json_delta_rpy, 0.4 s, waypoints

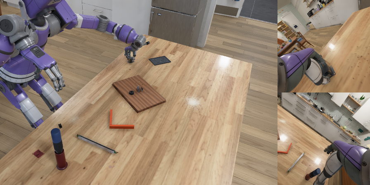R 461 -343 1177, 1 0 -100, 100 1 1, 96, tips 15 -12 123, 21 106 124, 4 106 125, -13 107 122. L 368 577 783, 0 0 -100, 90 -43 0, 31, tips 15 -19 124, 24 -65 126, 6 -65 126, -10 -40 66. Base. Camera 1034 -884 1717, -29 73 -62, 90 42 8

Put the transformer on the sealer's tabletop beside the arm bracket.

{"right": {"position": {"x": 0.2, "y": 0.0, "z": 0.0}}, "left": {"position": {"x": 0.8, "y": -0.4, "z": -0.2}, "rotation": {"roll": 0.1, "pitch": -0.1, "yaw": 0.1}, "grip": 0.14, "thumb": {"thumb_x": 2.0, "thumb_y": -21.0, "thumb_z": -5.0}, "index": {"index_x": -1.2, "index_y": 10.7, "index_z": -3.6}, "middle": {"middle_x": -0.7, "middle_y": 10.9, "middle_z": -4.6}, "ring": {"ring_x": 0.0, "ring_y": 0.0, "ring_z": -5.3}}, "base": {"forward": 0.1, "left": 0.0, "turn_left": 0.0}}
